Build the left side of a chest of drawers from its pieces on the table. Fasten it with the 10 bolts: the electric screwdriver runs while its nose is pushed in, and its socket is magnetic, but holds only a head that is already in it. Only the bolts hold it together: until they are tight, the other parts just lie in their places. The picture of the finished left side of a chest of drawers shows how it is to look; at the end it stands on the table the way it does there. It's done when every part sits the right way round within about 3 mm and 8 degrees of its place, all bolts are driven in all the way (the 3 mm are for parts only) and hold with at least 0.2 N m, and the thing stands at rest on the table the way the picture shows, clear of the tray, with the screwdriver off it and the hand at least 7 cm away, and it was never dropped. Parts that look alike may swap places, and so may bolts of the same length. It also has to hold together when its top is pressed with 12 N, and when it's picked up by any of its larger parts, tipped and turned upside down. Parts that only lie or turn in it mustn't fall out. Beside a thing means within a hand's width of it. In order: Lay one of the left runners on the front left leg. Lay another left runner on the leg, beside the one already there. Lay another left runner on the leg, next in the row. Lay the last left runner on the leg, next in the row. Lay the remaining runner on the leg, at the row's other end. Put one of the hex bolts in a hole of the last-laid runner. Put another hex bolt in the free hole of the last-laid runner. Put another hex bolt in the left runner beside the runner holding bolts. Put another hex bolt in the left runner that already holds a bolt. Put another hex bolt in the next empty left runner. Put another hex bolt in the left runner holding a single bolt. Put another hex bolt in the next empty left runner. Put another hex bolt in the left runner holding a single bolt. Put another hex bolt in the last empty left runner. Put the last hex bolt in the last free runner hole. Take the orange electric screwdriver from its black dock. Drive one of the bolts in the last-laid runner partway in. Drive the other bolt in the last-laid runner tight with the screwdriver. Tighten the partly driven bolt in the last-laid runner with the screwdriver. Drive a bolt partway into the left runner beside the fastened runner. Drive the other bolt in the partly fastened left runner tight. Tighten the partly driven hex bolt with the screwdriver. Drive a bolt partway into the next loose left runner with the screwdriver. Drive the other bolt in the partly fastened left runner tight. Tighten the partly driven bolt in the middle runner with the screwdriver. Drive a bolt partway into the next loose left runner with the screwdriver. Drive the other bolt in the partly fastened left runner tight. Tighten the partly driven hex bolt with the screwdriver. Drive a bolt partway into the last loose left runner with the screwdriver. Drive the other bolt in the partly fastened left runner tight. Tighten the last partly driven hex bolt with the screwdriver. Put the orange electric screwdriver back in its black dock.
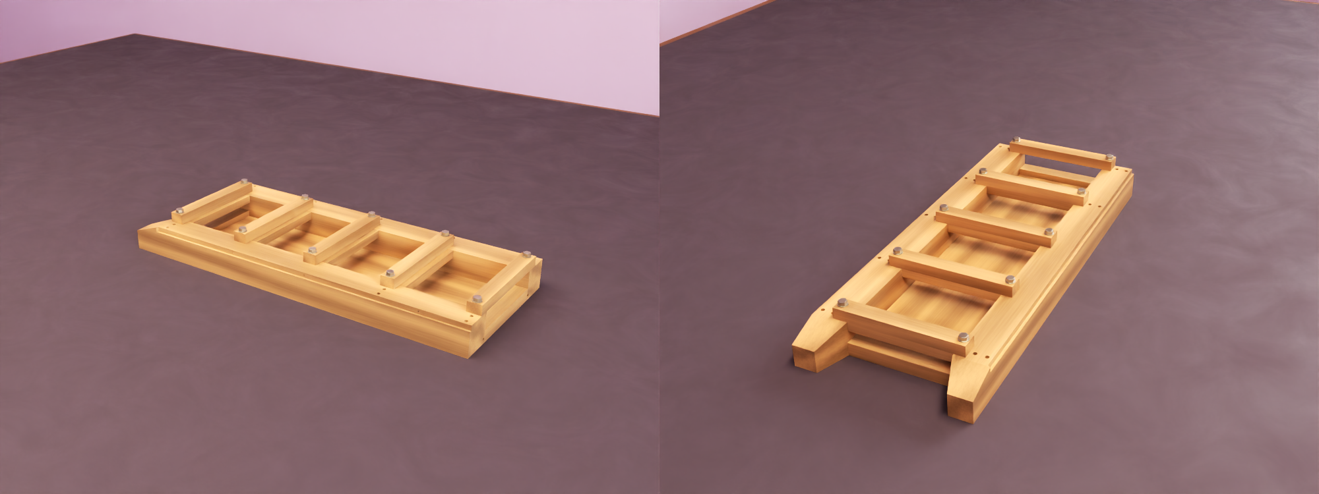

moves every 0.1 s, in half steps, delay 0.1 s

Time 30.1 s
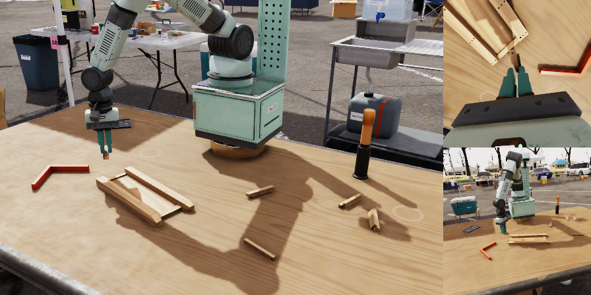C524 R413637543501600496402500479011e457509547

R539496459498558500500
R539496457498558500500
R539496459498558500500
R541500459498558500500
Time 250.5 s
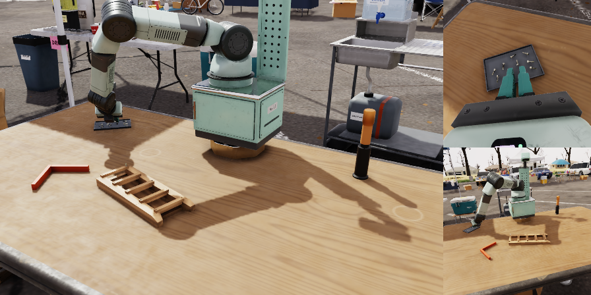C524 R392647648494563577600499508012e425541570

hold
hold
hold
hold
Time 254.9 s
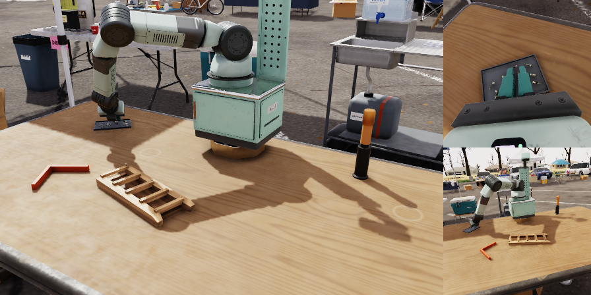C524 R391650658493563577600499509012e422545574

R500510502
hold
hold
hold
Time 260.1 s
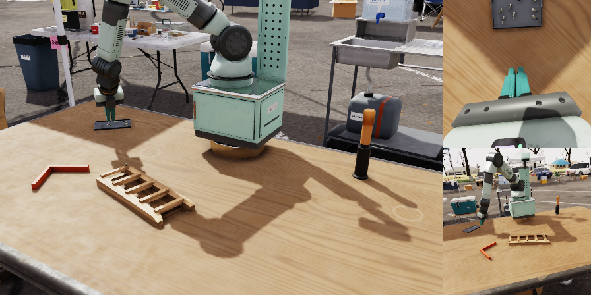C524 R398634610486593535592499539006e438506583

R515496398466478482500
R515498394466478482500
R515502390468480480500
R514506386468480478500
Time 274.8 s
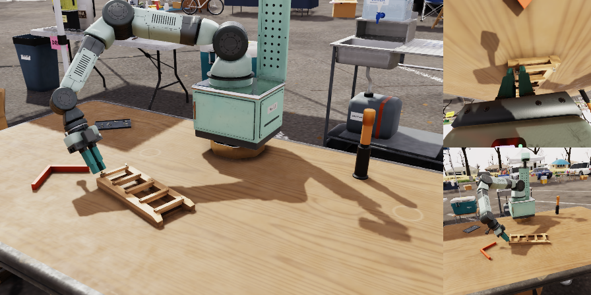C524 R409645530544585472558497581013e418544599

R485462566510528516500
R481478588516538520500
R479492602520544518500
R479496606522546516500
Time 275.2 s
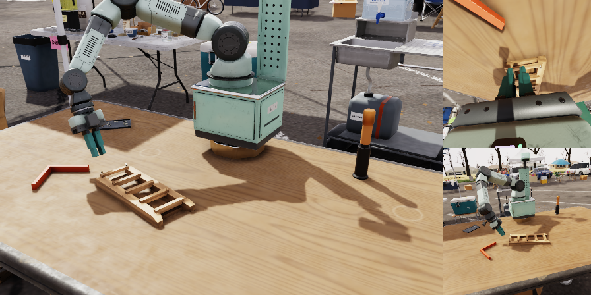C524 R407638543528591471573499568013e424527608

R479498606526546516500
R481498606528546514500
R481496602530548512500
R481494600532548508500
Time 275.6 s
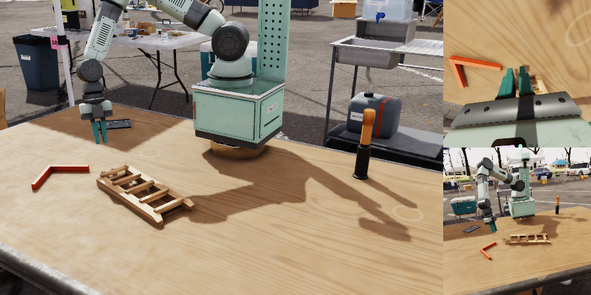C524 R402637566508598482592500539013e431512608

R477492596532546506500
R471492596530546502503
R469494596530548500500
R471498600532548498500
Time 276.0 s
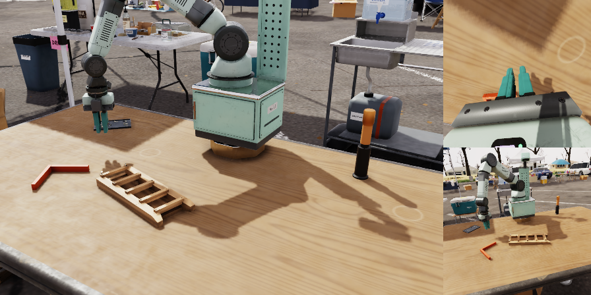C524 R397636588501600503600499503013e435506599

R473500600532546494497
R473500600530544492500
R473500600528544490500
R477504596526542488500
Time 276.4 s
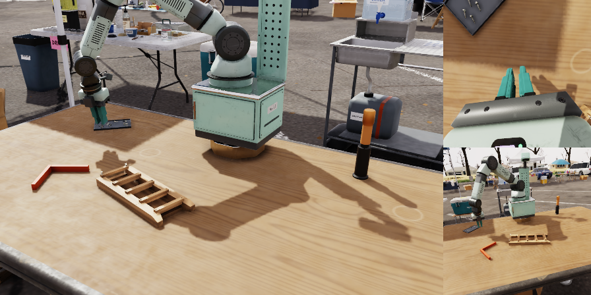C524 R391635609509597524595499468012e432511594

R479508594524540488500
R479510594522540486500
R479514596520540484500
R483520594518538484503
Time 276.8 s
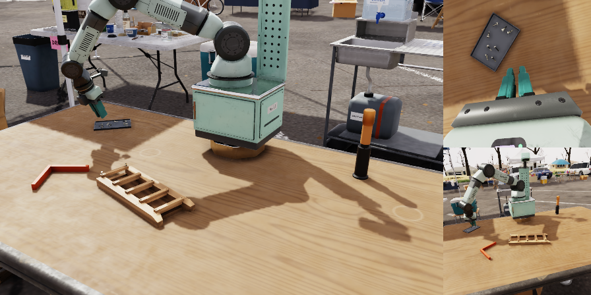C524 R386637630527589536580499440012e424525598

R485524588518536484500
R485528586516534484500
R485530570510526486496
R489534556508520488500
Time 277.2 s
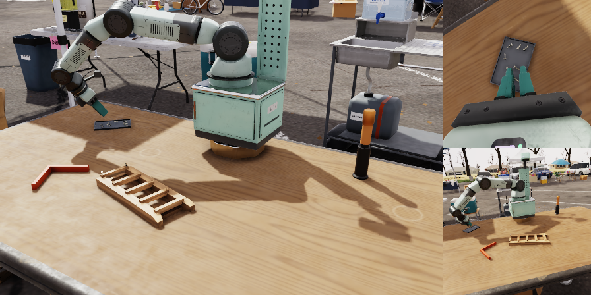C524 R382641649548580536560500420015e418548609

R494534536506514492500
R498530518
R498518506
hold
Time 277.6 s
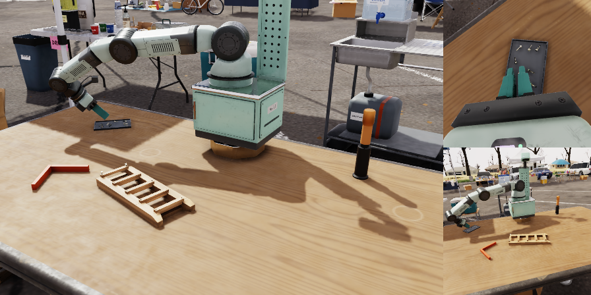C524 R381648658557575533551500414011e418569618

hold
hold
hold
hold
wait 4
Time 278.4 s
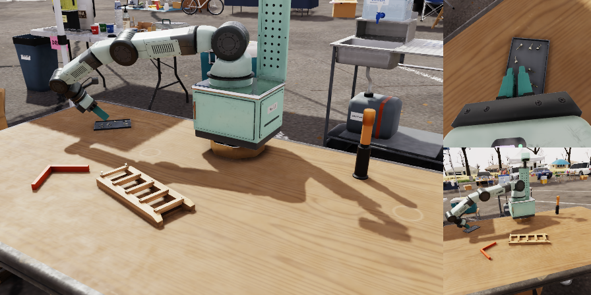C524 R381649658556575534552500414011e418570618

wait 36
R502500500
R510502506500502500500
R520502512
R530502518
R532502520
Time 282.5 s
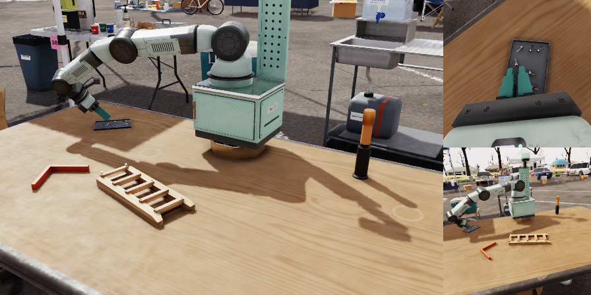C524 R383650659557575533551500414011e418567618

R530506520
R526510516
R514512508
R504514502
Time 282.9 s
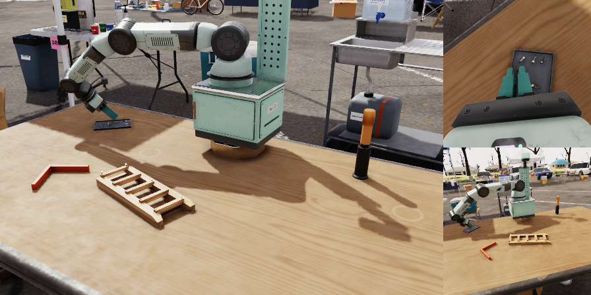C524 R389651663557575533551500414011e418560618

R500510500
hold
hold
hold
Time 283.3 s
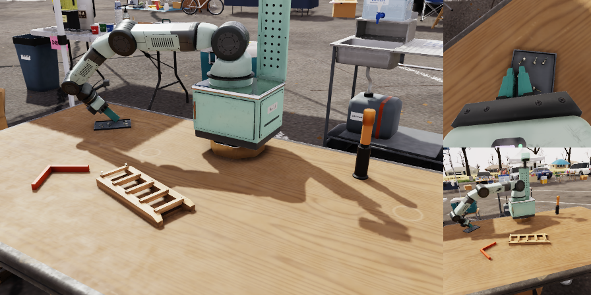C524 R390653664557575533551500414011e418562619

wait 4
R500504500
R500508500
R502510500
R500508500
R500500500
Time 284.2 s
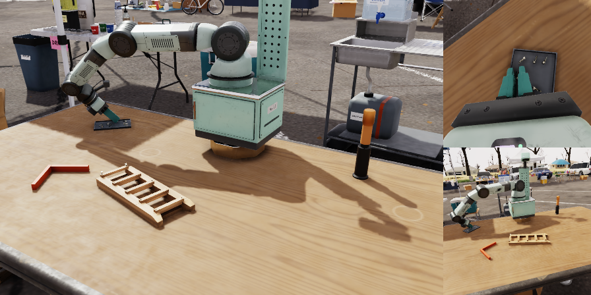C524 R390654664557575533551500414011e418563619

hold
hold
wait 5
R500502500500500500489
hold
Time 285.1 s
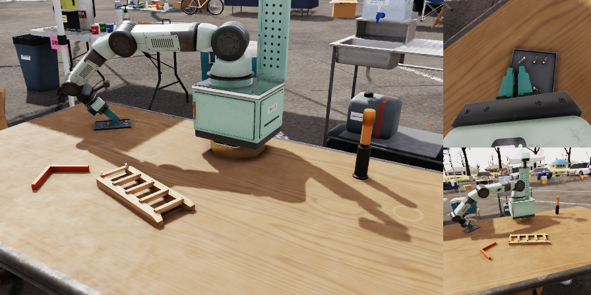C524 R390654664557575533551500414011e418563619

hold
hold
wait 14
R500494498
R500476496
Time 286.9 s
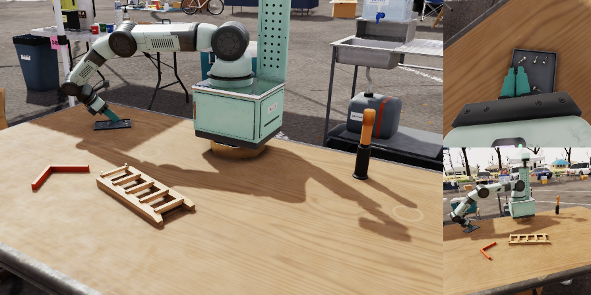C524 R390654664557575533551500414006e418563619

R500460484498494504500
R503450460494486508500
R509452436492478512500
R517462418488472516500
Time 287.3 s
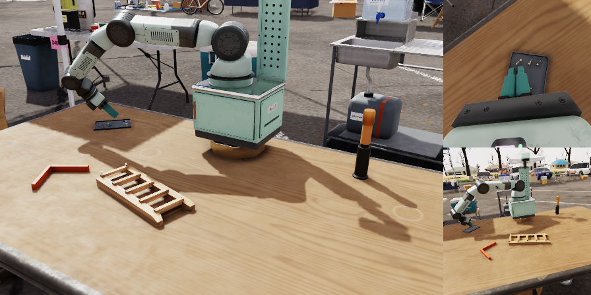C524 R390646659553578534555500417006e418550614

R521470404486468518500
R521472398484468516500
R521476398482468514500
R521478392480464516500
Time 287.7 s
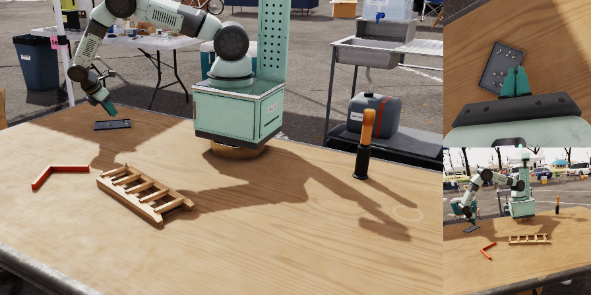C524 R394639640534587536572500431006e424526601

R521484398478464514500
R523486396476462512500
R523490402474462512500
R525494400472458510500
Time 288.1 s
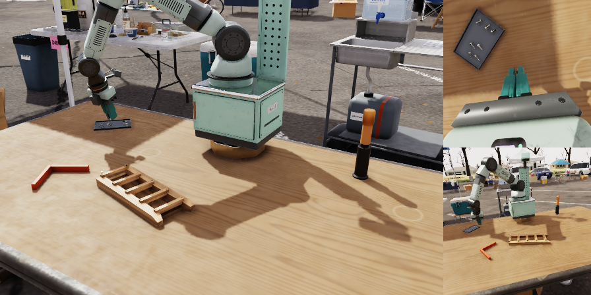C524 R399635618515595528589500454006e432511594

R527498402470458508500
R529500398468458506500
R527502400468458504500
R525502398468456502500
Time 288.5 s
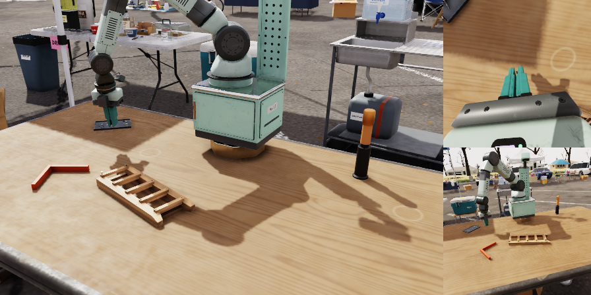C524 R405635596503599510599499484006e438503596

R523500398466454498500
R521500396466454494500
R521502394466456492500
R525504392466456490500
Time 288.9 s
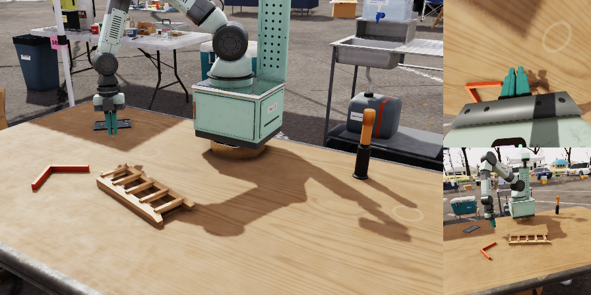C524 R410635574504599487598498518006e437504605

R525504396470458488500
R525504396472460484500
R523504396472460482500
R521504396474462482500
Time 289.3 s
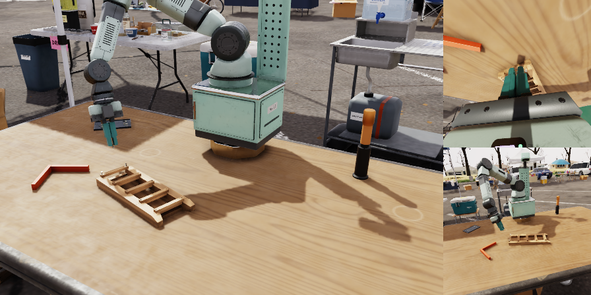C524 R416635550521593469587497549006e429517612

R519506396476464480500
R519508402480466480500
R515514418484470484500
R513524430488476486500
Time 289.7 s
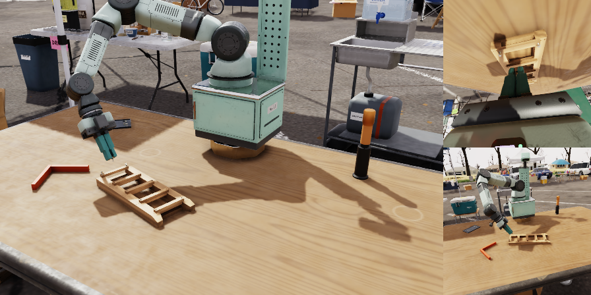C524 R420636528544582462569496572006e420536607

R507530456492484490500
R502530478
R498522494
R498510500
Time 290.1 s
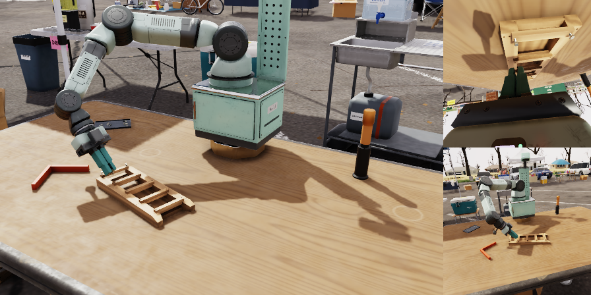C524 R422642518555575464559496581006e417550599

hold
R500500500
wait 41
R500504500
R502510500
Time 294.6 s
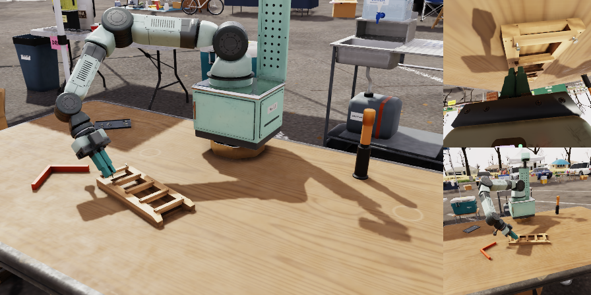C524 R421643518555576464559496581006e417550598

R504514498
R502512498
R500508500
hold
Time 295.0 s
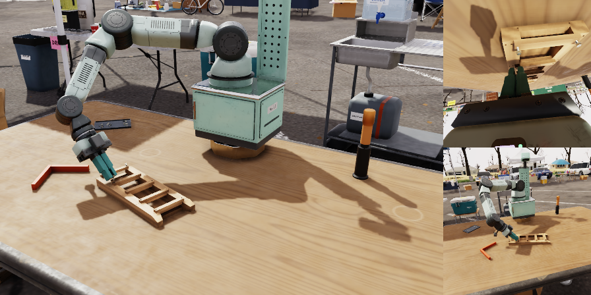C524 R422646517555576464559496581006e417552598

hold
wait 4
R500502500
R500504500
R500506500
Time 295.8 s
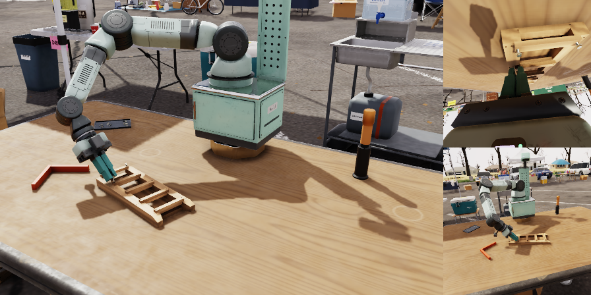C524 R422646517555576464559496581006e417552598

R500506500
R500506500
R500506500
R500506500
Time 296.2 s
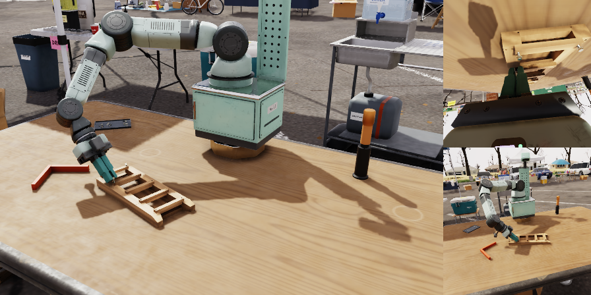C524 R422647517555576464559496581006e417553597

hold
R500504500
hold
R500500500
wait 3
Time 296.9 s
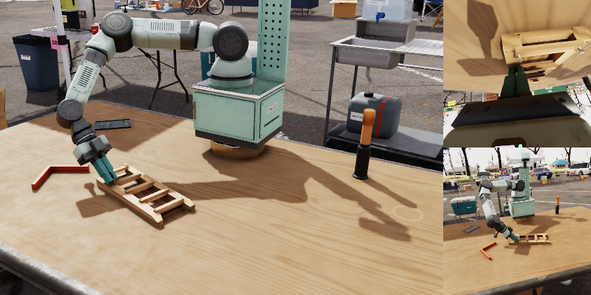C524 R422648517555576464559496581006e417554597

hold
hold
R500500500500500500515
R500500500500500500507
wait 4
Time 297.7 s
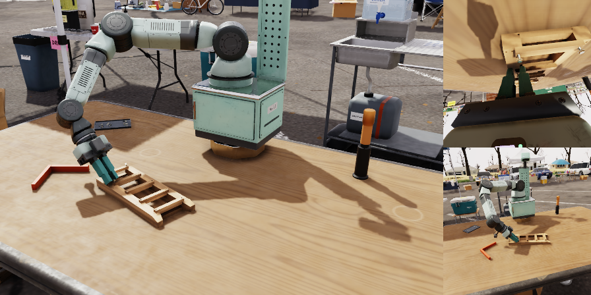C524 R422648517555576464559496581013e417554597

hold
hold
hold
hold
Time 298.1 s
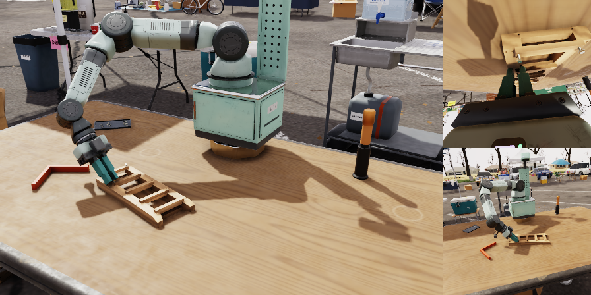C524 R422648517555576464559496581013e417554597

hold
hold
hold
hold
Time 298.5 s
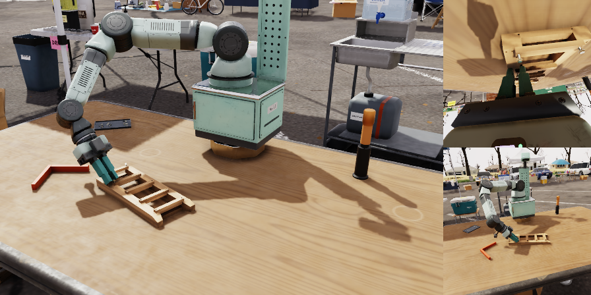C524 R422648517555576464559496581013e417554597

hold
hold
hold
hold
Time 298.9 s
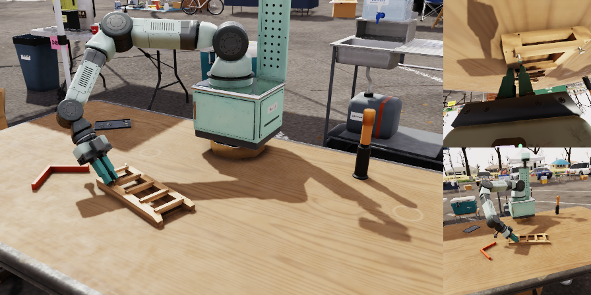C524 R422648517555576464559496581013e417554597

hold
hold
hold
hold
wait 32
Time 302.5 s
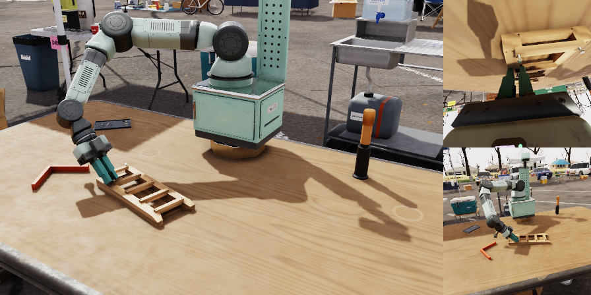C524 R422648517555576464559496581013e417554597

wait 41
R500498500
R500484500
R498468500498502502500
R494456514500514506500
